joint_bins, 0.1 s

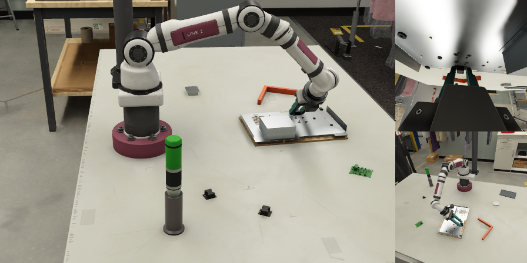R joints 5 67 68 28 76 29, 494 126 790, -5 70 -72, -100 -7 0, 25. Camera 1 -1324 1496, 11 88 -47, 99 -11 2

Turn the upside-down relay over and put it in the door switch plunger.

128 128 128 128 128 128 78
